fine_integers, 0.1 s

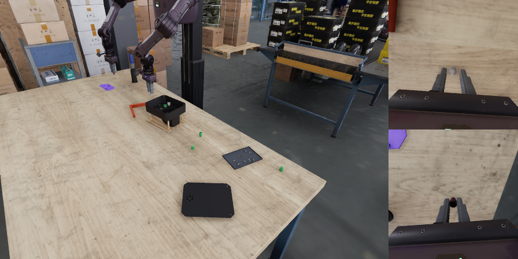R 377 -396 808, 0 0 -100, 18 -98 0, 14. L 315 81 788, 0 1 -100, 0 -100 -1, 28. Base. Camera 955 1331 1394, -53 -64 -55, -78 63 1
37694,-39642,80820,-31255,-2896,15,1446,31505,8148,78837,-31347,-35,-15,2757,0,0,0

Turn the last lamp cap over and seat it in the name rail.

37692,-39644,80819,-31263,-2903,0,41,31435,8190,78088,-31350,-34,-33,2756,-6,25,1
